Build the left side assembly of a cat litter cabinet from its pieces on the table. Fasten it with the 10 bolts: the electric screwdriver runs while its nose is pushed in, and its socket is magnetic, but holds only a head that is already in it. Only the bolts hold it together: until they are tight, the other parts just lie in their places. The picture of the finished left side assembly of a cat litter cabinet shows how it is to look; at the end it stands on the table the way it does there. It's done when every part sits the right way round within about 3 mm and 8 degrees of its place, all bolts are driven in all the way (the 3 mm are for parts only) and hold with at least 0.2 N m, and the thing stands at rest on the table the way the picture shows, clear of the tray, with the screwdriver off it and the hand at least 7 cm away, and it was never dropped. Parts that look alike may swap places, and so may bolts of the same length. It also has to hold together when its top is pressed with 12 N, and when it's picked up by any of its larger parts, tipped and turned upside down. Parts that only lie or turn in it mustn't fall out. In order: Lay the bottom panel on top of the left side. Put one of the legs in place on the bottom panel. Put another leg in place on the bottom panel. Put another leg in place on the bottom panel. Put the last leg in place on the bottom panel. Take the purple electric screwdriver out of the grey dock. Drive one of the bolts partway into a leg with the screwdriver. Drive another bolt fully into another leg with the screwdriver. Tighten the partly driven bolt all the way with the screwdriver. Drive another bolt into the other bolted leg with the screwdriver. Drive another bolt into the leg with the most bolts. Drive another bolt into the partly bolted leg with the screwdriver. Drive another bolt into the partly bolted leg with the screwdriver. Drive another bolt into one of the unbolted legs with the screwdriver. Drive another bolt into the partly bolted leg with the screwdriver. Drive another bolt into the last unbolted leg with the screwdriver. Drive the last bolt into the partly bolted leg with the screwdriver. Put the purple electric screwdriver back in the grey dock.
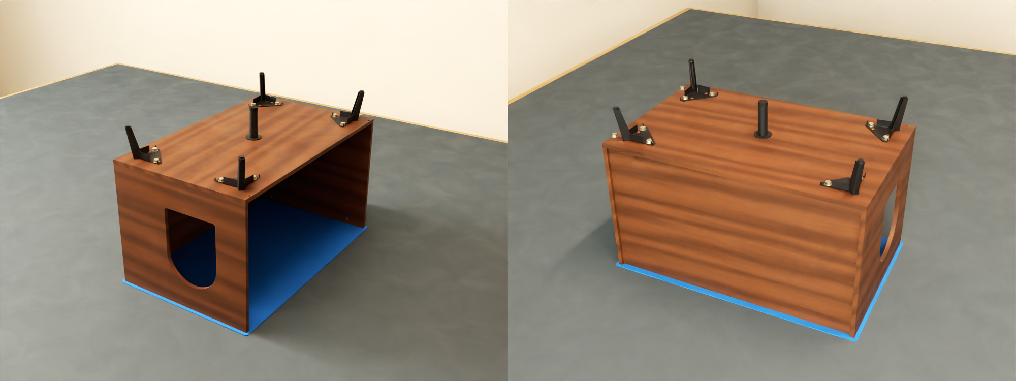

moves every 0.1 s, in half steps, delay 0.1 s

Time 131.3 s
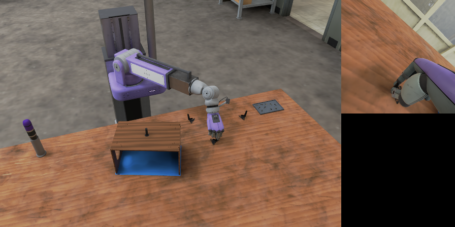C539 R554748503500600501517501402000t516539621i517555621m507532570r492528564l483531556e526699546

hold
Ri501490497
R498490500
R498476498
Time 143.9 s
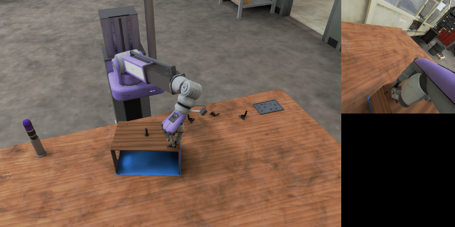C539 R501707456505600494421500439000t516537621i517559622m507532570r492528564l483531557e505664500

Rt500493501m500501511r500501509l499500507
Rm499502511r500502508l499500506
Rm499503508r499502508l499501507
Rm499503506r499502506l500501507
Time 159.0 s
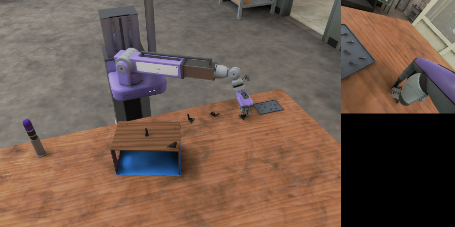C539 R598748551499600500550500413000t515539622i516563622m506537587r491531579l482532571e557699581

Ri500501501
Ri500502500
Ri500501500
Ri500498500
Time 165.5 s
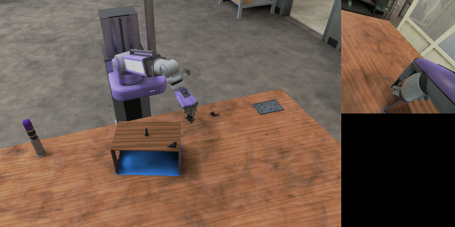C539 R518707502505600503561499421000t516544622i516560622m507534571r492529564l483531556e484667542

R432472458498498500500
R442478467498498498500
R453486475
R465498482500498500500
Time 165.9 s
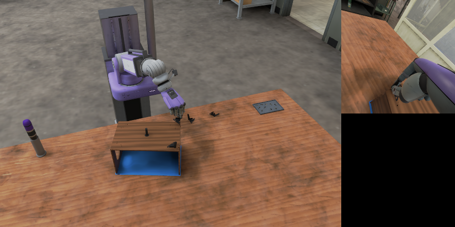C539 R504701493507600503563498422000t516544622i516560622m507534571r492529564l483531556e471662533

R479512489
R492518494
R496518498
R498512500
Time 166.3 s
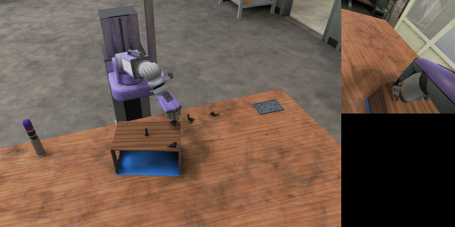C539 R501705492506600503563498422000t516544622i516560622m507534571r492529564l483531556e469665532

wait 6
Rt501512495
hold
hold
hold
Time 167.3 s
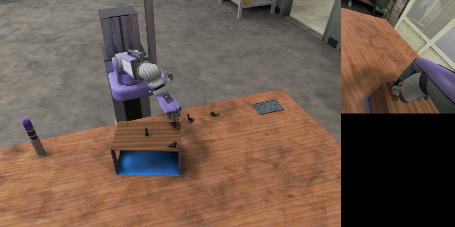C539 R501705492506600503563498422000t516544622i516560622m507534571r492529564l483531556e469665532

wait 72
R498502502504496500500
R498504504506494502500
R498508502
R498508502
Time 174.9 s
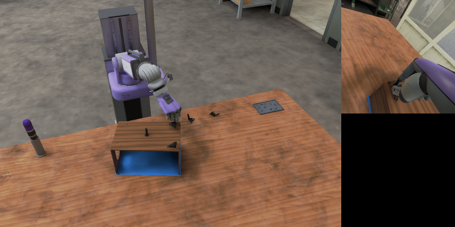C539 R501706492505600506565501424000t516544622i516560622m507534571r492529564l483531556e469666530

R498504500
hold
hold
Rt502512494
hold
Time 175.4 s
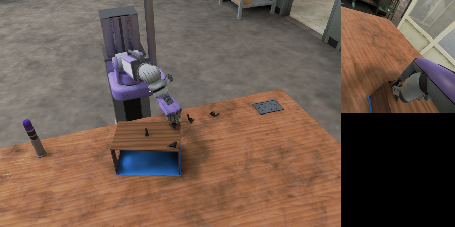C539 R501707492505600506565501424000t516544622i516560622m507534571r492529564l483531556e469666530

hold
Rt501512495
hold
hold
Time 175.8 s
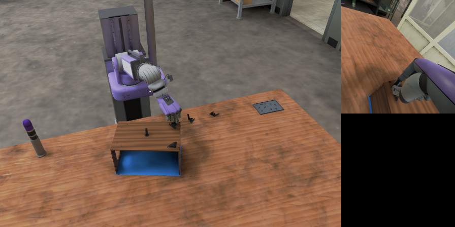C539 R501707492505600506565501424000t516544621i516560622m507533571r492529564l483531556e469666530

hold
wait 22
R500500502498498500500
R500502502
R498504502498498498500
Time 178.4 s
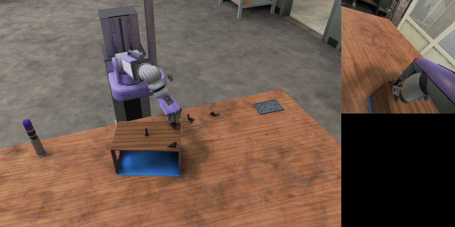C539 R501708492505600505566500425000t516544621i516560622m507533571r492529564l483531556e469667531

R498504502498498498500
R498502502
hold
hold
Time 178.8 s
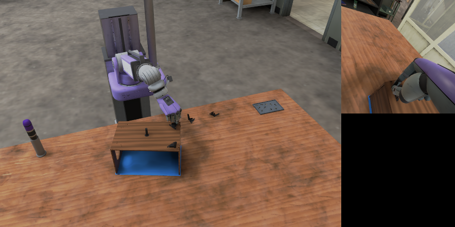C539 R501708492506600504566499425000t516544621i516560622m507533571r492529564l483531556e469668531

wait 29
Rt501511496i501491498
Rt500505498i500496499r500500499
Rt500499500i500499500m501500500r500499500
Ri500501500m501500500r499500500
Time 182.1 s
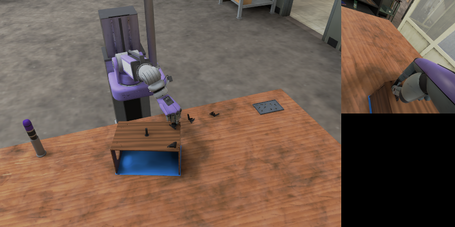C539 R501708492506600504566499425000t516544622i516561622m507533571r492529564l483531556e469668531

Rt500499500m499500500r500500499
R498498502i500501500m499500500r500501500
Rt500498500i500502500
Rt500497500i500504500
Ri500504500r500500499
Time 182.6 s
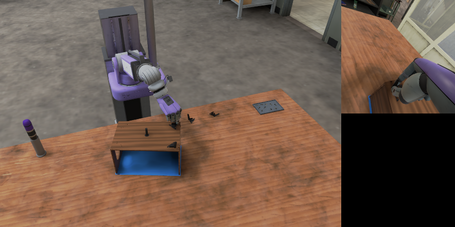C539 R501708493506600504566499425000t516541622i516563622m506533571r492529565l483531557e469668531

Rt500496500i500504500m500500503r500500503l500500502
Rt500492500i500504500m500499507r500499505l500499506
Rt499491500i499504501m500501507r500499506l499500507
Rm500500508r499502508l499501510
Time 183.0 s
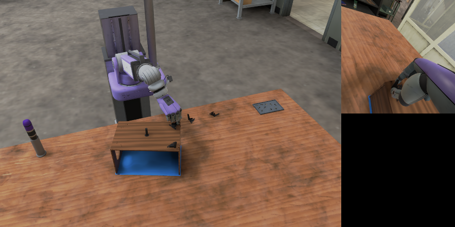C539 R501708493506600504566499425000t516535622i516568622m506533576r492529569l483530560e469668531

Ri499501500m500500506
Rt500498500i500498500m500501506r499502505l500501506
Rm500501503r500501503
Ri500498500m500501502l501501502
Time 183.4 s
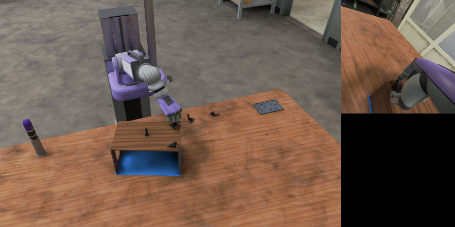C539 R501708493506600504566499425006t515530622i515569623m506534583r491531576l482531569e469668531

Ri500497500m500501502l500501502
Ri500498500m500501502
Rm500501502
Rm500502501
Rm500501501
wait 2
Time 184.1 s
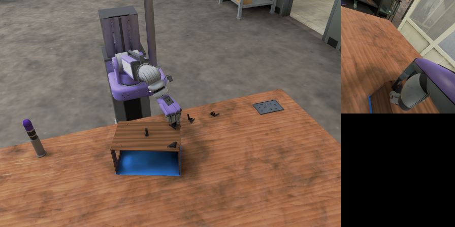C539 R501708493506600504566499425007t515529622i515566623m506536587r491531578l481532570e469668531

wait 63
R498490500
R498480500
R498468500
R498460500
R498460498
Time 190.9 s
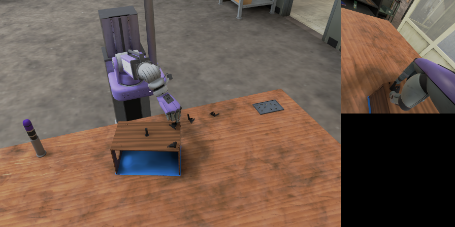C539 R501704493506600504566499425007t515529622i515566623m506536587r491531578l481532570e469663531

R498466496
R501480488
R507492478
R512500463
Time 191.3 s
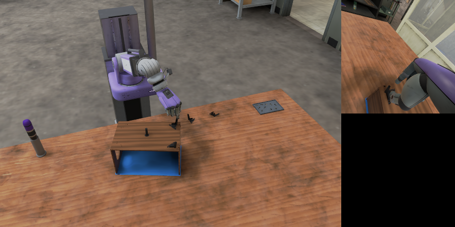C539 R502698491506600504566499425007t515529622i515566623m506536587r491531578l481532570e469659528

R516504455
R517504453
R520504455
R516502461
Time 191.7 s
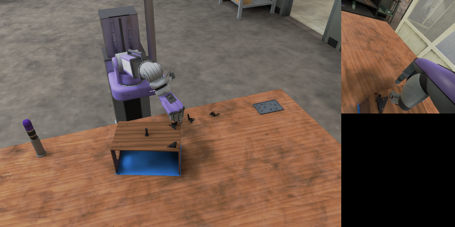C539 R505699482505600504567500425007t515529622i515566623m506536587r491531578l481532570e473659519

R510498469
R505496484
R502496494
hold
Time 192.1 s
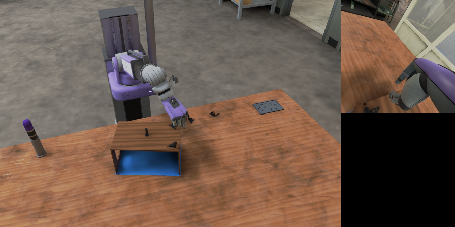C539 R508699476505600504566499425007t515529622i515566623m506536587r491531578l481532570e475659514

hold
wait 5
R498490500
R498480500
R498470502
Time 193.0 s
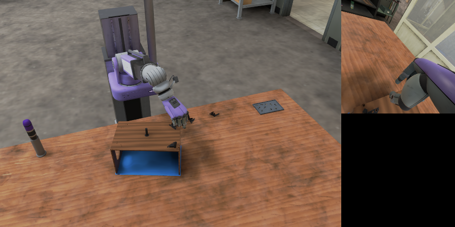C539 R508698476506600504566499425007t515529622i515566623m506536587r491531578l481532570e475658514

R498462502
R498454500e500452502
R498446500e498442502
R498438500e498434502
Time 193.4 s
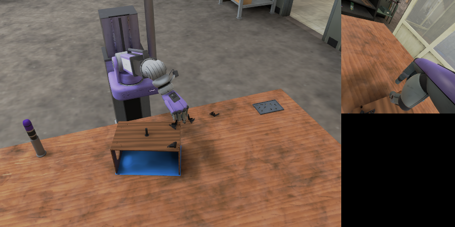C539 R508688476506600504566499425007t515529622i515566623m506536587r491531578l481532570e475649514

R498434502e498428504
R498430502e498424504
R498426502e498418504
R498420500e498412504
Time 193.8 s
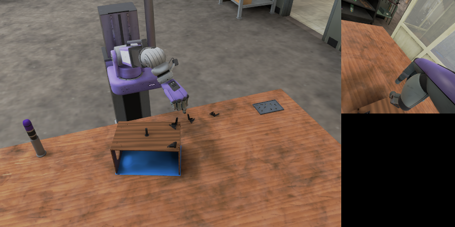C539 R508674476505600504566499425007t515529622i515566623m506536587r491531578l481532570e475635514

R498422500e498410504
R498420500e498408504
R498422500e496408506
R498426500e496410506
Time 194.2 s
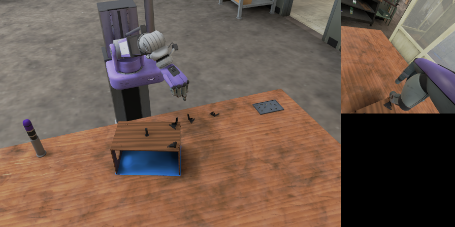C539 R508658476505600504566499425007t515529622i515566623m506536587r491531578l481532570e475620514

R496428500e496412506
R496432500e496414508
R498438500e496420508
R498446500e496426508
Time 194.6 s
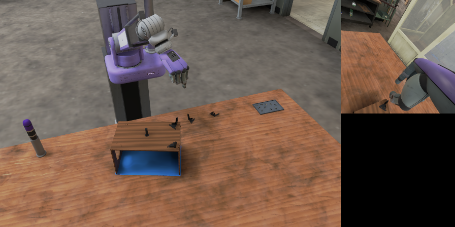C539 R508643476505600504566499425007t515529622i515566623m506536587r491531578l481532570e475606513

R498454502e497434510
R498464502e497444510
R498474500e496452508
R498482500e496462508
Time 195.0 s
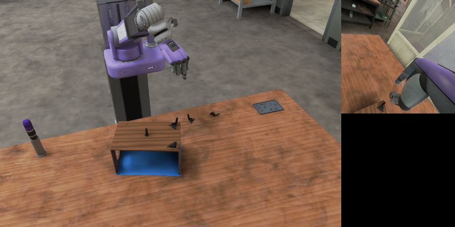C539 R508636476505600504566499425007t515529622i515566623m506536587r491531578l481532570e475598513

R498490500e496472508
Re498480508
Re498486506
Re498486506
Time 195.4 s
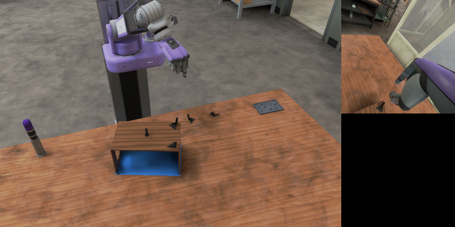C539 R508635476505600504566499425007t515529622i515566623m506536587r491531578l481532570e475596514

Re498486506
Re498490504
hold
hold
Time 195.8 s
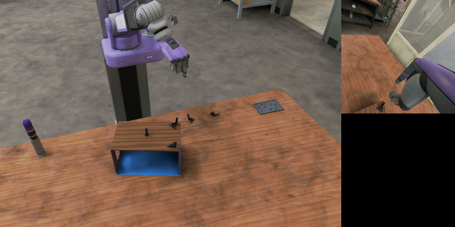C539 R508635476506600504566499425007t515529622i515566623m506536587r491531578l481532570e475595514

hold
hold
hold
hold
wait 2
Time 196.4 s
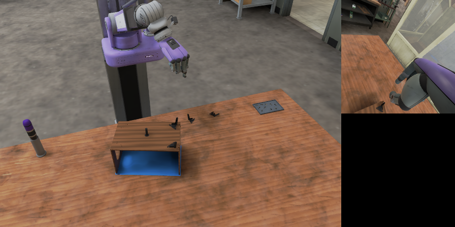C539 R508635476506600504566499425007t515529622i515566623m506536587r491531578l481532570e475595514

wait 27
R498496502
R500490504500502500500
R501492510500504502500
R503508516500508506500
R507528524500514508500
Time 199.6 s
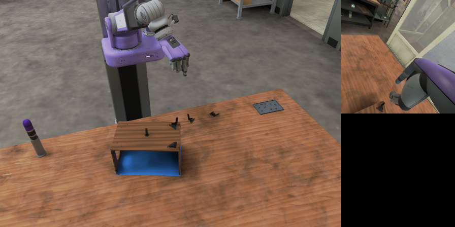C539 R508634477505600504565500424007t515529622i515566623m506536587r491531578l481532570e477594516

R510544532501518510500
R510556540501520510500t500499500i500501500
R511568547499524512500
R511578553499528514500
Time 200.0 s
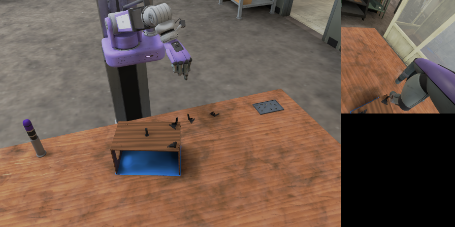C539 R510644484498600504554504416007t515529622i515566623m506536587r491531578l481532570e483604526

R513582555497528514500
R513584557497528514500
R513586559499528514500
R513588559501528514500
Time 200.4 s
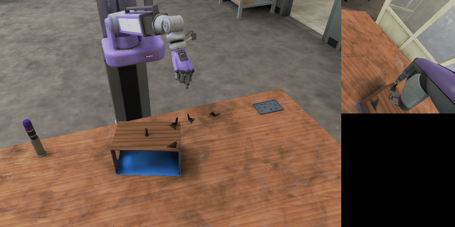C539 R513660494490599503537507408008t515528622i515567623m506536587r491531578l481532570e490615537

R511590559501526514500
R511588557501526514500
R511590559501526514500
R513592559501526514500
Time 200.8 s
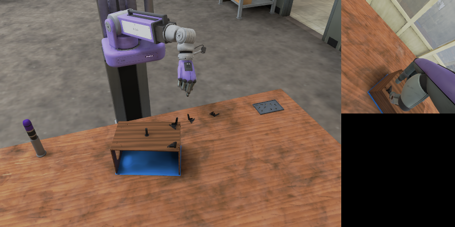C539 R516681507480598507515510402008t515528622i515567623m506536587r491531578l481532570e502634551

R509588560499526514500
R507586562499526514500
R509586562499526512500
R511588557499526512500
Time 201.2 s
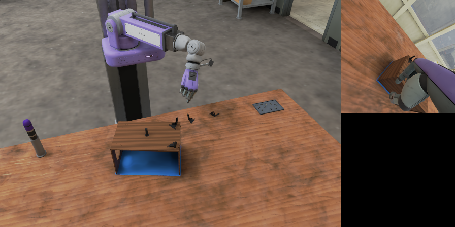C539 R518699520472595510495509401008t515528622i515567623m506536587r491531578l481532570e511649561

R515590555499528514500
R515588553501528514500
R515586553501528512500
R513584553501528512500
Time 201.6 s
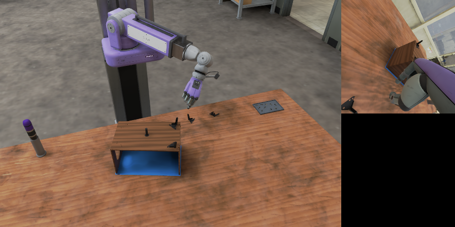C539 R521718532465592515475506403008t515528622i515567623m506536587r491531578l481532570e522666567

R513582551501528514500
R508574546501524512500
R504566538501520510500
R497554526500514508500
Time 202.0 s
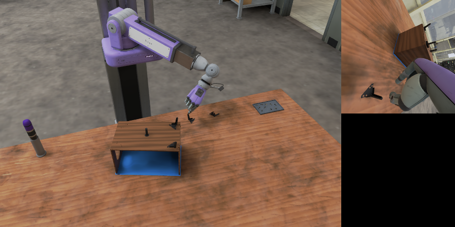C539 R523735542460589521457502410008t515528622i515567623m506536587r491531578l481532570e531682571

R493544516500508504500
R490532509500504502500
R490524507
R494516502
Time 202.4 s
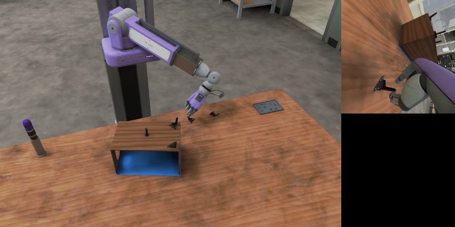C539 R522744545458588523452500412008t515528622i515567623m506536587r491531578l481532570e532689572

hold
R498500500
hold
hold
hold
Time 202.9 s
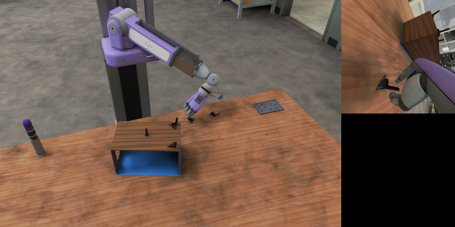C539 R521745546458588523452500412008t515528622i515567623m506536587r491531578l481532570e531690572

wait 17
R498502500t500503500i500496500
R494506502t500504499l501500500
R492512504t501508498i501491499m500499497r500499497l501500498
R492514504t502512496i502488497m500498496r500499496l502499496
R496510504t501511497i502488497m500498496r500499496
